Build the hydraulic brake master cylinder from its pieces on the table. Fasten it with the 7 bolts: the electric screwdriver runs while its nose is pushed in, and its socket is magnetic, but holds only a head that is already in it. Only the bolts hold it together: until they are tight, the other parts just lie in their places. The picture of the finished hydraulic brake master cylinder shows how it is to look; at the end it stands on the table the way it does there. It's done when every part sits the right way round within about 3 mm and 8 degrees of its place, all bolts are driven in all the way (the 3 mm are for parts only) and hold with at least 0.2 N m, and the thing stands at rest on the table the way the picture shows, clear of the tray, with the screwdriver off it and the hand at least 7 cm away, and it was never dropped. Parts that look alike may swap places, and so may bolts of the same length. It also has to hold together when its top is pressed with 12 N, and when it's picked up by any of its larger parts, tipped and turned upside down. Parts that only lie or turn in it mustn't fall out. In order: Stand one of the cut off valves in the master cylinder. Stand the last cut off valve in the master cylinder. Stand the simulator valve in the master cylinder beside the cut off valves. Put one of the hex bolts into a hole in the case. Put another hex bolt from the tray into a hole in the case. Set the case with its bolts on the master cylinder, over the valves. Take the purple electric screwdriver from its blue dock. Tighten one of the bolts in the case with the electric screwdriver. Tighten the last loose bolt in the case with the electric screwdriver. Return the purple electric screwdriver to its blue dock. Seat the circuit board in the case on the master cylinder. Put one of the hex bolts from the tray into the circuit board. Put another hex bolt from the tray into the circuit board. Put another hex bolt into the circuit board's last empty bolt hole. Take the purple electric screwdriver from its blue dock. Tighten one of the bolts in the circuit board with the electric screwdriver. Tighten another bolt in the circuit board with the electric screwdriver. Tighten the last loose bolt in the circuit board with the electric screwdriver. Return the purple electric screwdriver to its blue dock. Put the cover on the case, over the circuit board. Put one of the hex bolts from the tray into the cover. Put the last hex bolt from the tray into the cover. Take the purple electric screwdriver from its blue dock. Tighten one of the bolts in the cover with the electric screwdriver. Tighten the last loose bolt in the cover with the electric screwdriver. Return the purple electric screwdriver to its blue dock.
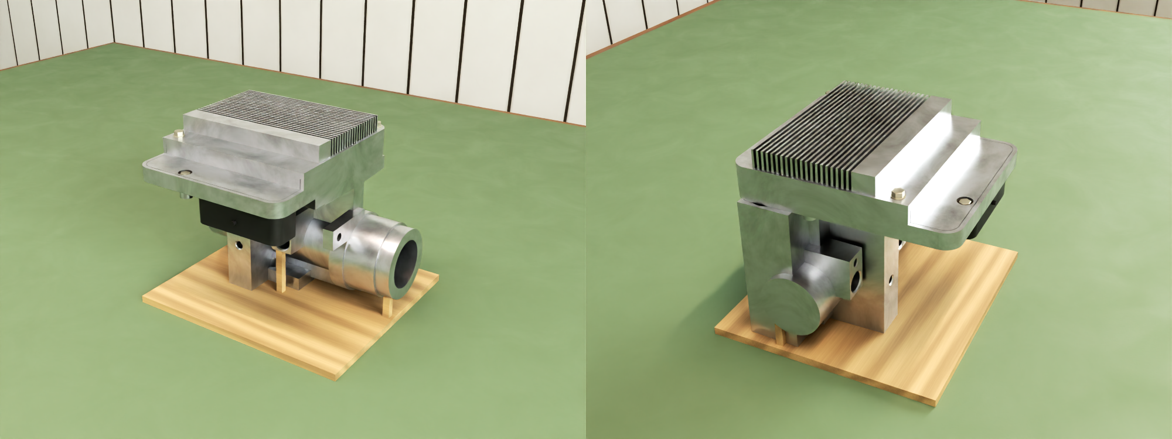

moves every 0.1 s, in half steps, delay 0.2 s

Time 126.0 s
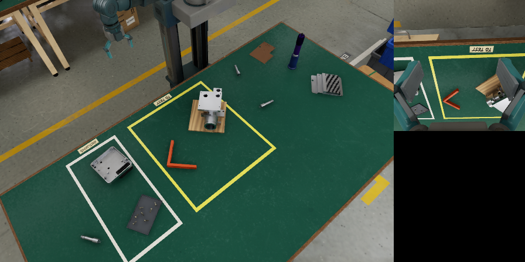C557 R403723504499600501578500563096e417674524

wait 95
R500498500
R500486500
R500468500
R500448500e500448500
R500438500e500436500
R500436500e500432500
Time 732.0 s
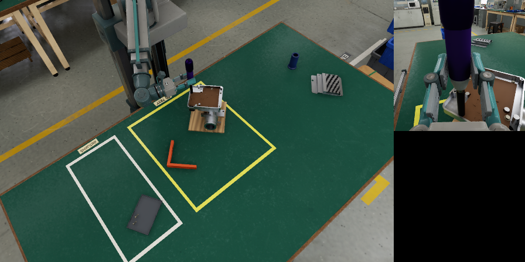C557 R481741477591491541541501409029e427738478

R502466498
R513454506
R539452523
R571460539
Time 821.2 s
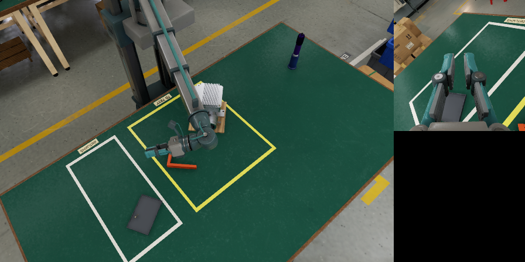C557 R445743384403522489500546589013e490728413

R484534462473520467495
R485534464473522467500
R483534465475522466500
R481534465475524466504
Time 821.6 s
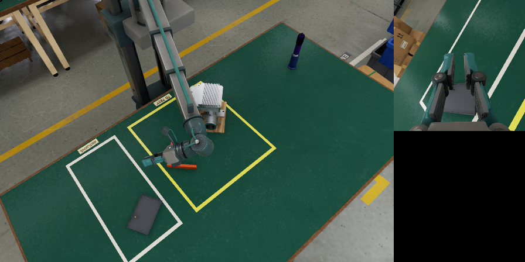C557 R443748379407537493516556581013e486724405

R481534465475524468500
R483534465473526469500
R483532465475528468500
R487530466475528468500
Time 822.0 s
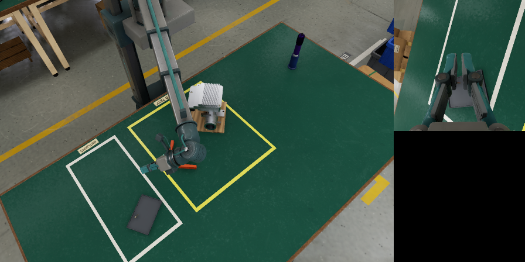C557 R440754373415552498537562569006e480722397

R487530466476530470500
R487530466476530470500
R487530464478530472500
R485530464478532472500
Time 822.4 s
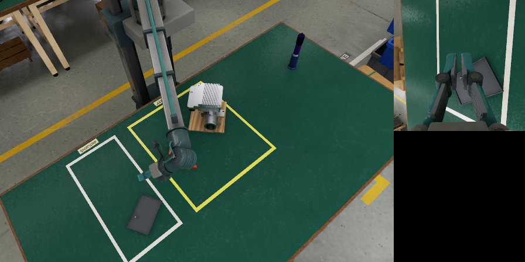C557 R437759367427568503560563550006e472719389

R487530464480532471500
R487530464480532471500
R487530464480534471500
R487532464480534471500
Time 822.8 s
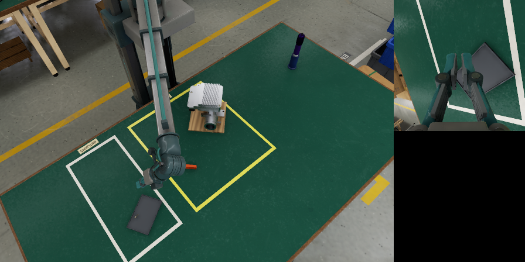C557 R435764361439579505576557530006e464718383

R487532466482536473500
R485530466482536473500
R488530468484536472500
R488528468484536472500
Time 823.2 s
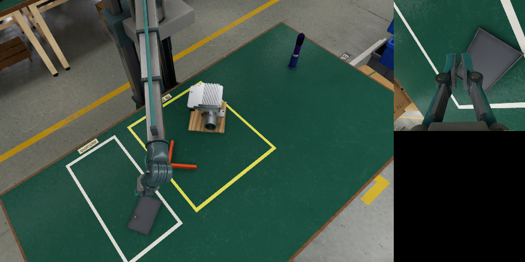C557 R432769355453588506588546509006e455718376

R488528470486536472500
R488528470487538474500
R486530470489538474500
R488530468489538474500
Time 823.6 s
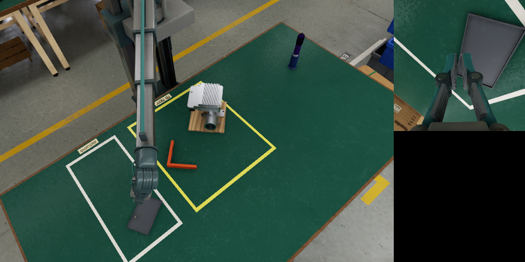C557 R431774351466594506593534489006e446719371

R487528466489538474500
R487528466489538474500
R489526465491538473500
R490526469491534475500
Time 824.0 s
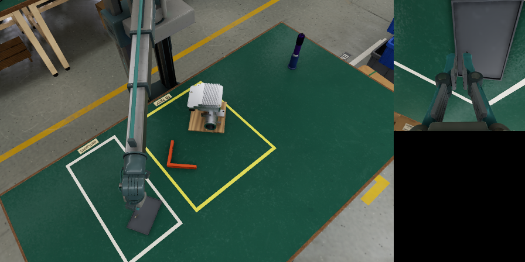C557 R428779345484599505592517465006e436722367

R491520475494528481500
R495514487
R497506494499508494500
hold
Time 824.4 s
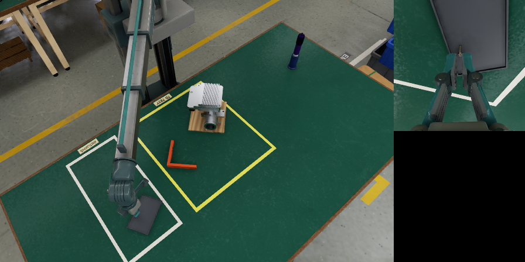C557 R427783340498600502585503447006e428725364

hold
hold
hold
hold
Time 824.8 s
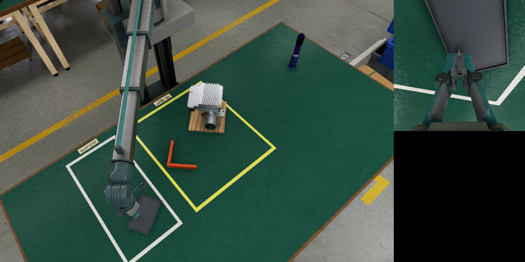C557 R426784339500600502583501444006e426725363

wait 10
R500506500
R500516500
R500524498
R500528498500502500500
R500524498
hold
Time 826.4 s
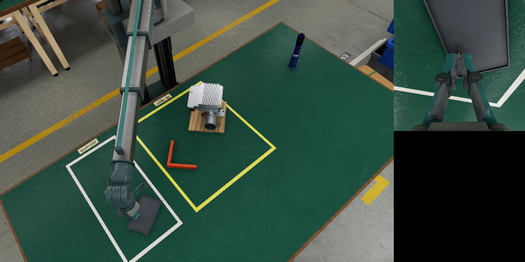C557 R426786339500600502583500444006e426727363

hold
hold
hold
hold
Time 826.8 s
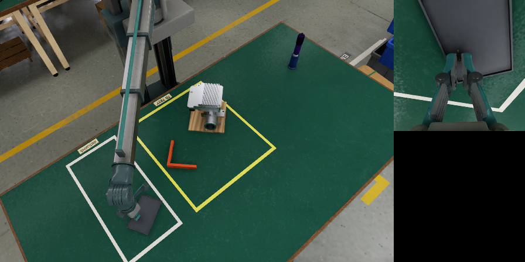C557 R426789339500600502582500443006e426730363

hold
R500502500
hold
hold
R500502498
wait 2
R498502500
R498502500
hold
R500504500
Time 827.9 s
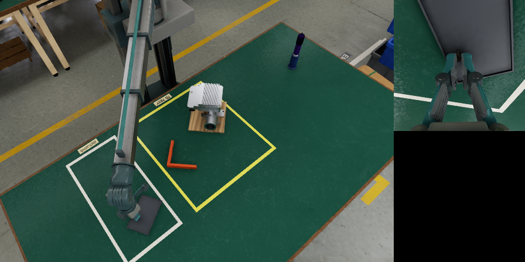C557 R426789338500600502582500443006e426730363

hold
hold
R500502500
hold
